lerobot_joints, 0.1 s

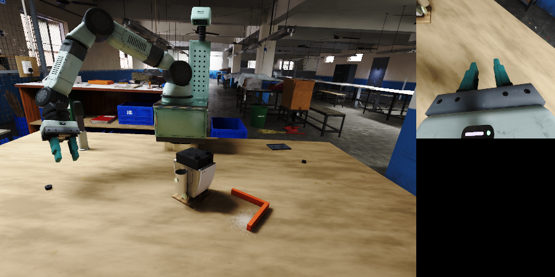R joints 57 58 13 95 58 44 25, 471 -308 129, 57 47 -68, 76 -61 22, 36. Camera 1076 125 413, -95 1 -32, 0 100 4
{"j1.pos": 57.5, "j2.pos": 58.0, "j3.pos": 13.3, "j4.pos": 94.6, "j5.pos": 57.6, "j6.pos": 44.3, "j7.pos": 24.7, "grip.pos": 38}

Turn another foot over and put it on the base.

{"j1.pos": 56.5, "j2.pos": 63.6, "j3.pos": 8.0, "j4.pos": 84.1, "j5.pos": 54.3, "j6.pos": 51.3, "j7.pos": 36.2, "grip.pos": 38}
